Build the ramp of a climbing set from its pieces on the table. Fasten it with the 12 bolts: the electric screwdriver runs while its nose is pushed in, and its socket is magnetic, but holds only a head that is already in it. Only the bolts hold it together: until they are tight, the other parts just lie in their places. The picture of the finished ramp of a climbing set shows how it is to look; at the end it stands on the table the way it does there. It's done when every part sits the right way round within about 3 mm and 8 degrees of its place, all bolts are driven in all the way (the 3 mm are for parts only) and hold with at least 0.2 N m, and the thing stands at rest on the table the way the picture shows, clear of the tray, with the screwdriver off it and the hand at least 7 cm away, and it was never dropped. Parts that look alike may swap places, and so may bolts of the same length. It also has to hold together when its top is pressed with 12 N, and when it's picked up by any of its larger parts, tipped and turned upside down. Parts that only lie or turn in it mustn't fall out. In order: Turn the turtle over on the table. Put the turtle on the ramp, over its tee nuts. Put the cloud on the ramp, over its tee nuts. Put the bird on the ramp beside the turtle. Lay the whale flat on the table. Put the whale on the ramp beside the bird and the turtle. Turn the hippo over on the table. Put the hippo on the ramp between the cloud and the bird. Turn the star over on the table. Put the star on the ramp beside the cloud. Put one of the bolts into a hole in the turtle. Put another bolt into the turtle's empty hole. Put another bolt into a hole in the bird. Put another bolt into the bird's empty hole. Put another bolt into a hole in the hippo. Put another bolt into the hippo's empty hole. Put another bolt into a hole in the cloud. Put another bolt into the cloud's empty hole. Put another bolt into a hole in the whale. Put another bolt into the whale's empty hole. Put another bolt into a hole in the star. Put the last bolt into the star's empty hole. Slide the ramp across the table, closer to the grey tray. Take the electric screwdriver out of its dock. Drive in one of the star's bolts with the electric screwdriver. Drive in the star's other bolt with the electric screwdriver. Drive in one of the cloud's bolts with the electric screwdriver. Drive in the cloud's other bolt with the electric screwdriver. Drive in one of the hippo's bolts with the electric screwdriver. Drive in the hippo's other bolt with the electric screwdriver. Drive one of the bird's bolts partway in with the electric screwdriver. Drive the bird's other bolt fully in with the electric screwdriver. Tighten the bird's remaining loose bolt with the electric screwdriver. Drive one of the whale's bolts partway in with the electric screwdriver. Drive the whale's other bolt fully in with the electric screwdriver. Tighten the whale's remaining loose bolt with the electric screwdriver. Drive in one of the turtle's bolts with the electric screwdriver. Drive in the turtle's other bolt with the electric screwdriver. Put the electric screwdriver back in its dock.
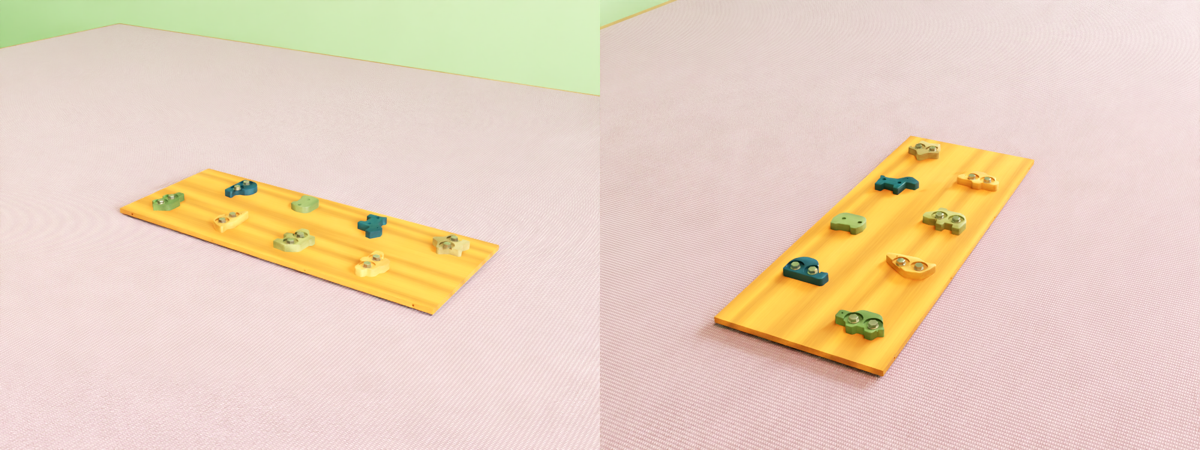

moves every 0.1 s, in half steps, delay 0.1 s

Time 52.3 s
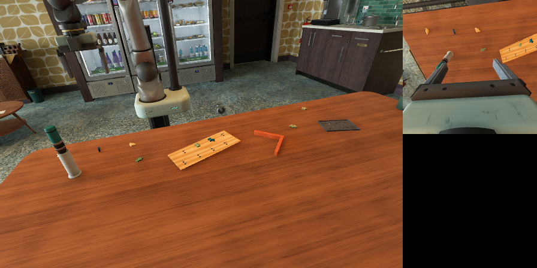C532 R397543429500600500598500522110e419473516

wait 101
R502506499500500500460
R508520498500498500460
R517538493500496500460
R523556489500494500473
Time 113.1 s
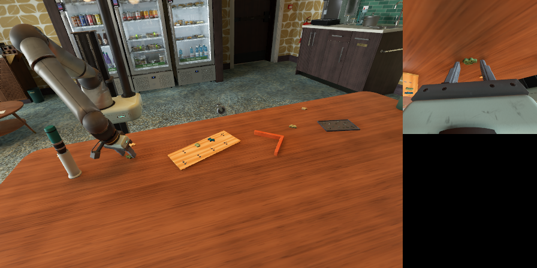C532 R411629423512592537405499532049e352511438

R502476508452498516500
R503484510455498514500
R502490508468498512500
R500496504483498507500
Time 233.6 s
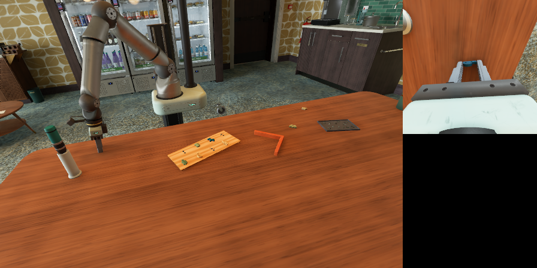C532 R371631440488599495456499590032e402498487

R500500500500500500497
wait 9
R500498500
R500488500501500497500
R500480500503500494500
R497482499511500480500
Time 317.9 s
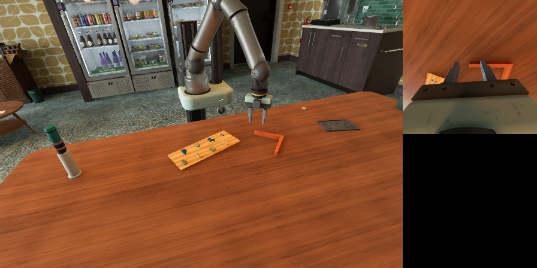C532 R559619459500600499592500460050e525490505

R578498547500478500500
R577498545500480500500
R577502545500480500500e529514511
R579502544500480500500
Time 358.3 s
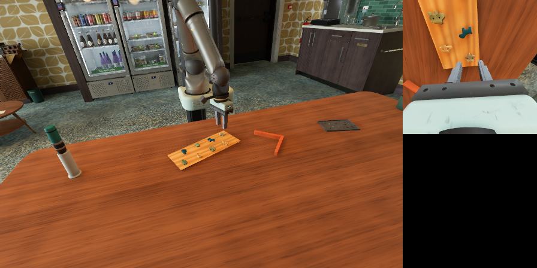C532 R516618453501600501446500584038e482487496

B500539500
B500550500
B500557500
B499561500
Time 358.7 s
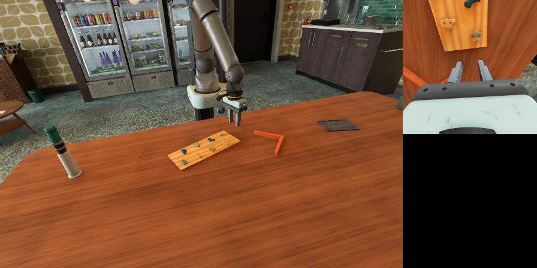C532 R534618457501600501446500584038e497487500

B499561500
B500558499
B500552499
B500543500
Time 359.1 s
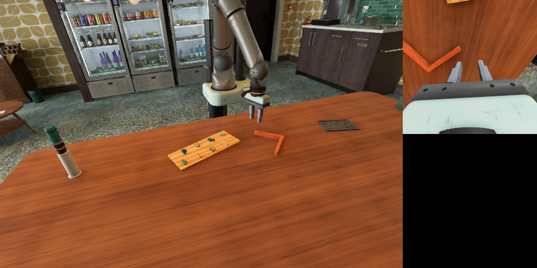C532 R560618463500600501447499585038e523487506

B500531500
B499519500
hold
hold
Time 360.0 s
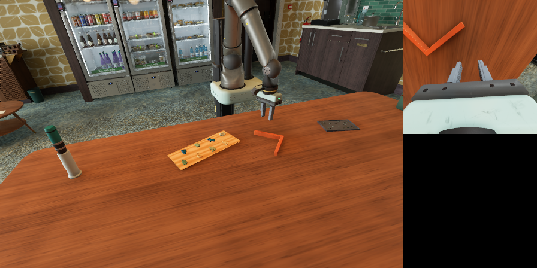C532 R571618466501600501447500585038e538487509

hold
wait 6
R509498499500498500472
R528496500500494500500
R554494501500488500500
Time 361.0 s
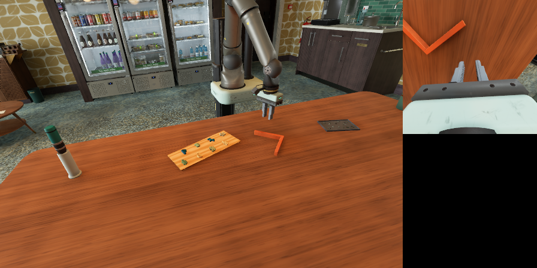C532 R573618466501600501446500584012e538488509

R579490500500480500500
R595488500500476500500
R599488500500478500500
R599490500500478500500
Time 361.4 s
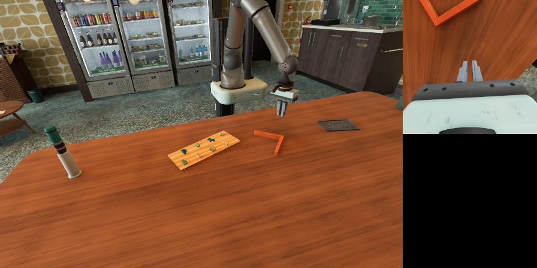C532 R591616466500600501433499575010e545489507

R601490499500478500500
R603488498500480500500
R603488498500482500500
R603488498499482498500
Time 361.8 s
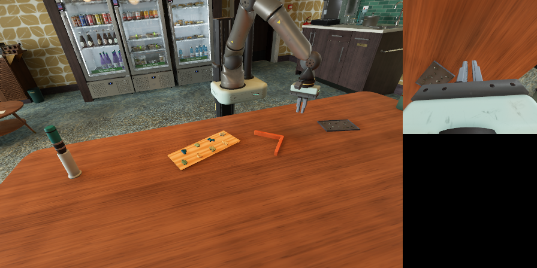C532 R613613466500600501423499563010e555494502

R602488496499484498500
R602490496500486500500
R602494496500486500500
R601494499499486498500
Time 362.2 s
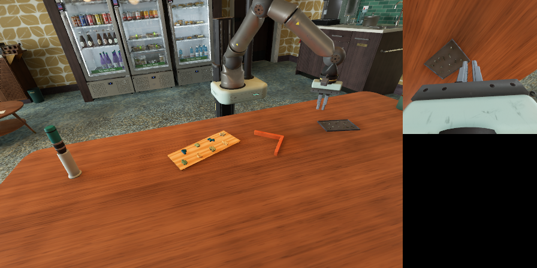C532 R633611465500600501416499555010e567500498

R598494498499486498500
R589494497500490500500
R566492499500494500500
R541494499499496498500
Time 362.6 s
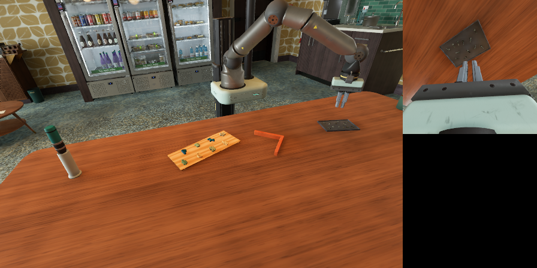C532 R656609465499600501411499546010e580510495

R518498499
R504500500
hold
hold
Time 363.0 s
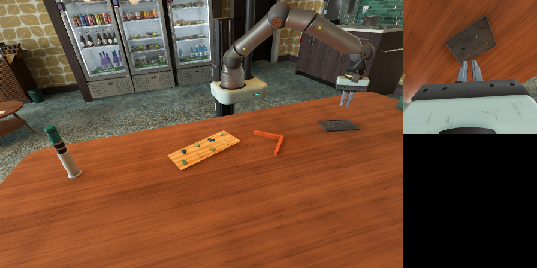C532 R660609465500600501410500545010e584512495

hold
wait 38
R502502499500506500500
R505508497500526500500
R508518493499548498500
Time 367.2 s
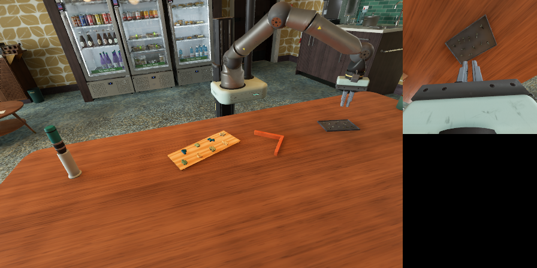C532 R660609464500600501413500549010e584512495

R511526487500572496500
R513532483500588496500
R513536483501592495500
R514536485501594495500
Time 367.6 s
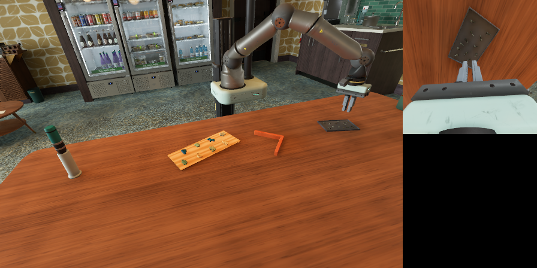C532 R663615462503600500453502588010e588514497

R512536484503594494500
R513534486503586494500
R509528488502566496500
R508518493501544497500
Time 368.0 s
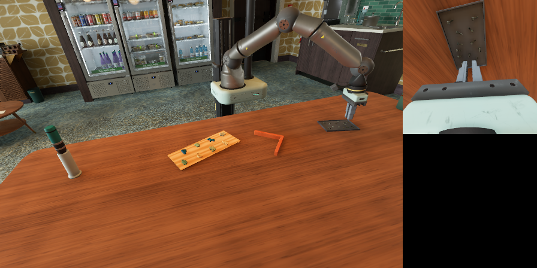C532 R665623458507600498518500598010e594517499

R502508496501522497500
hold
hold
hold
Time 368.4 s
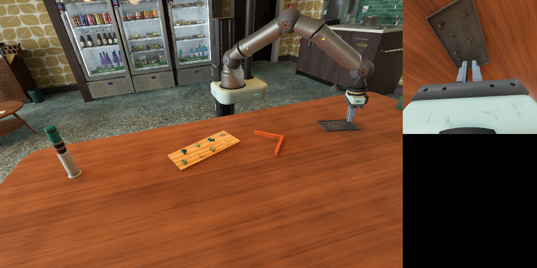C532 R666625458508600498532499595010e596519499

hold
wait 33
R497502502
R487510505500504500500
R477518509500508500500
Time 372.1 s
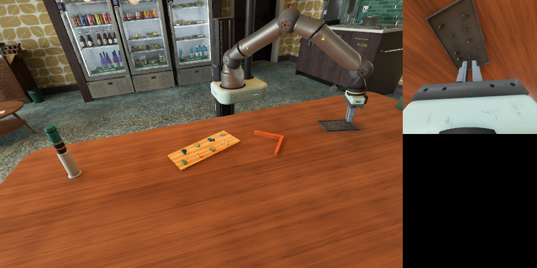C532 R665625458508600498532499595010e596518499

R476522510500510500500
R482520508500508500500
R491518505
R497514502
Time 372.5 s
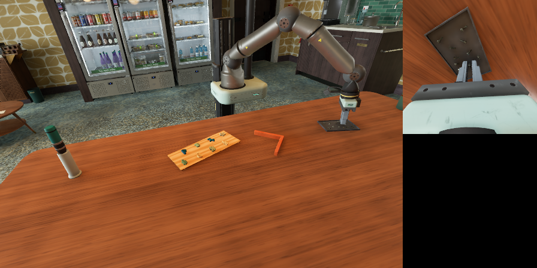C532 R661630460508600497538499592010e595517500

R499510498
R499506498
hold
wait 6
R500504500500502500497
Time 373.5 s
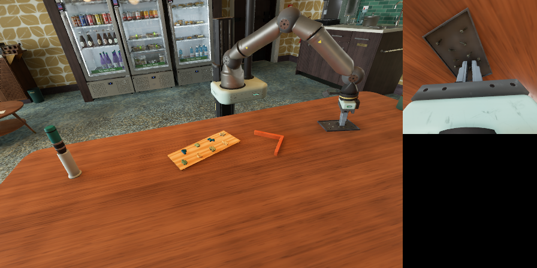C532 R661631460508600497538499592010e595518499

hold
hold
hold
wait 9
R500504500500498500497
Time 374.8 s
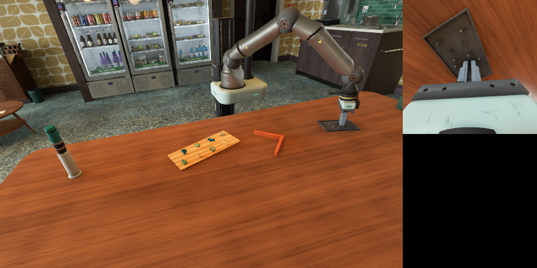C532 R661631460508600497539499592006e595518499

R500494500
R500480500500500500500
R500460500
R498446501500502500500
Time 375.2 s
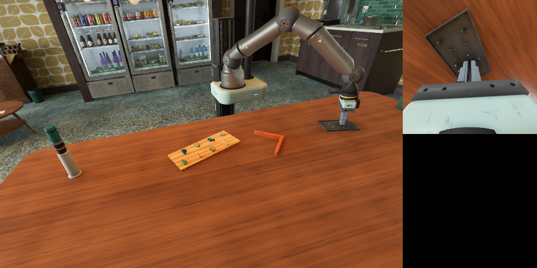C532 R661629460508600497538500592006e595517500

R475450493502514496500
R437468483508534491500
R409484474512548484500
R402494471512552484500
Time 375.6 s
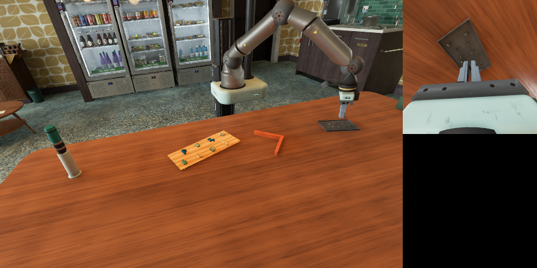C532 R654620458511599499550496587006e587509501

R401498472513554486500
R399498473514556485500
R399496473515554482500
R403496473515554482500
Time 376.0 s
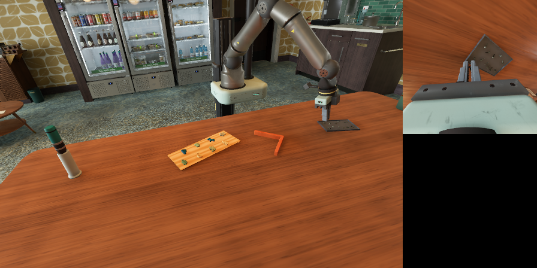C532 R635619453522598500576483563006e570501499

R403496473515556482500e411488489
R401494472516556484500
R399496473516554484500
R402498474515554482500
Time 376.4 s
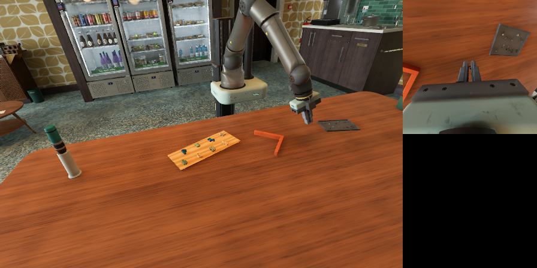C532 R610617446536593499592465518006e551498497

R402498474517556481500
R401498472518554480500
R402498474518554480500
R401498477517554478500
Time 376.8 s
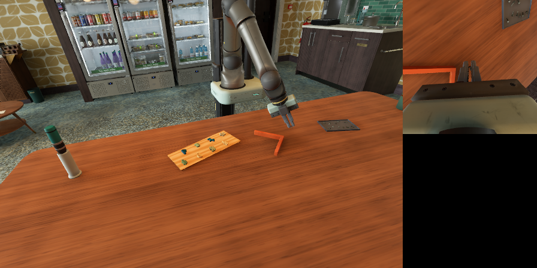C532 R588617440547588493584452474006e532498497

R403498476517554478500
R400498475517552478500
R403498476516552477500
R404498475515552475500
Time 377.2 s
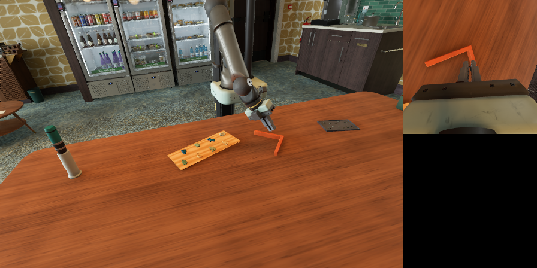C532 R566616435556581482557447437006e515500500

R403498473517550474500
R402498471517548474500
R402498471516548472500e438526517
R403500473516546472500
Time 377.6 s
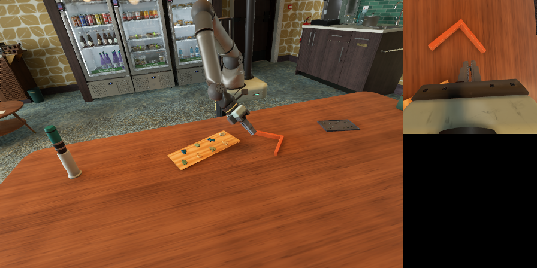C532 R545616429562572469517449416006e500504504

R401500472515544470500
R400500470514544469500
R398500471516542468500
R402498474516540468500
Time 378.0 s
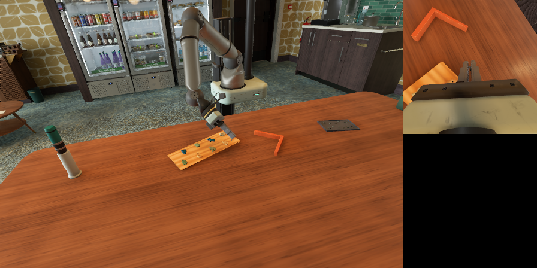C532 R523616422564562455476461411006e488511507

R404498477513538467500
R403500476513538467500
R406502474511534468500
R411502473509530467500
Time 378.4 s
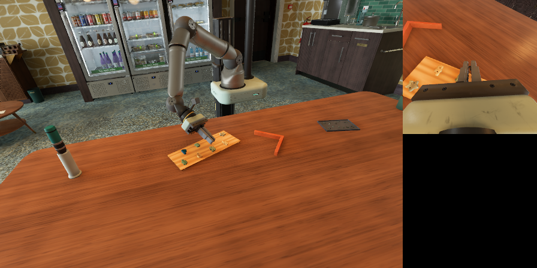C532 R501615417564552443443482420006e480518509

R421510479505522472500
R443518485499512478500
R461524488494506485500
R472526491492504491500
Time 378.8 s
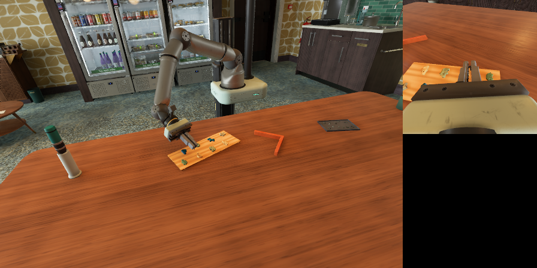C532 R484617412564541435429499430006e473530509

R483518494493502495500
R494508497
hold
hold
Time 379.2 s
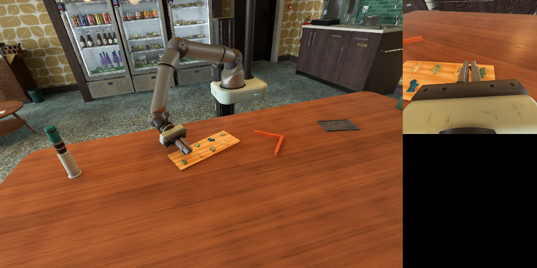C532 R480621411565534432428499431006e469538509

hold
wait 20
R497500495
R494502485
R489504477502500499500
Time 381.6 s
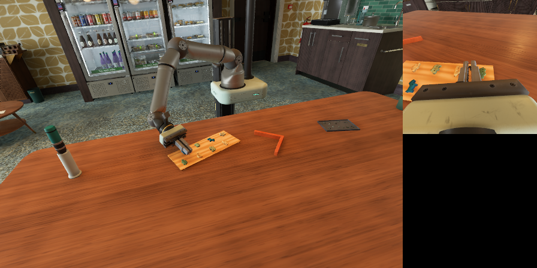C532 R480621410564535432428499431006e469538509

R486504471
R485502474
R487506478
R490510483
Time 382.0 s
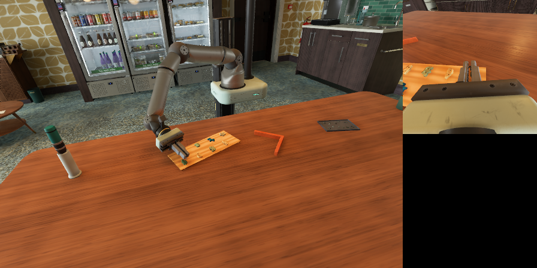C532 R477622404565535432428500431006e470543505

R495512491
R499510498
hold
hold
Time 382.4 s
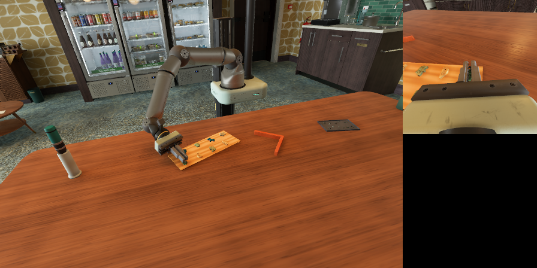C532 R476624402565535432428500431006e471546503

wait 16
R497500499
hold
R498502501
R500504500
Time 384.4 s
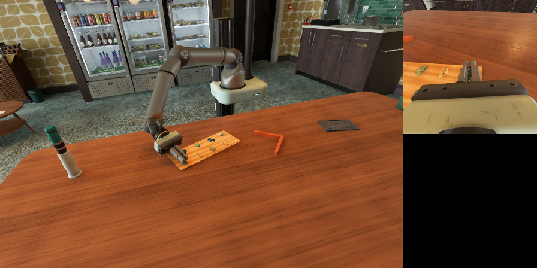C532 R475624402565535432428500431006e471546503

R500506500
R501506502
hold
R500504500
